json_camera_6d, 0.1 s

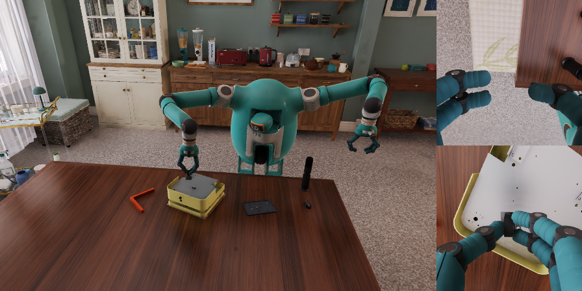R -144 121 1390, -7 88 47, 99 2 11, 6, tips 0 -12 145, 12 11 146, -12 10 147. L 676 31 1368, -1 89 45, -100 -5 8, 36, tips 0 28 130, 12 -26 131, -12 -26 130. Base. Camera 922, 1 -89 -46
{"right": {"position": [-0.144, 0.121, 1.390], "rotation": [-0.089, -0.475, 0.875, 0.993, 0.022, 0.113], "gripper": 0.006, "thumb": [0.000, -0.012, 0.145], "index": [0.012, 0.011, 0.146], "middle": [-0.012, 0.010, 0.147]}, "left": {"position": [0.676, 0.031, 1.368], "rotation": [-0.099, 0.452, -0.887, -0.995, -0.052, 0.084], "gripper": 0.036, "thumb": [0.000, 0.028, 0.130], "index": [0.012, -0.026, 0.131], "middle": [-0.012, -0.026, 0.130]}, "base": [0.000, 0.000, 0.000]}

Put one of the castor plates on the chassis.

{"right": {"position": [-0.171, 0.125, 1.382], "rotation": [0.175, -0.434, 0.884, 0.981, 0.151, -0.120], "gripper": 0.000, "thumb": [0.000, -0.002, 0.141], "index": [0.012, 0.002, 0.143], "middle": [-0.012, 0.001, 0.143]}, "left": {"position": [0.676, 0.031, 1.368], "rotation": [-0.099, 0.452, -0.887, -0.995, -0.051, 0.084], "gripper": 0.036, "thumb": [0.000, 0.027, 0.130], "index": [0.012, -0.026, 0.131], "middle": [-0.012, -0.026, 0.130]}, "base": [0.000, 0.000, 0.000]}
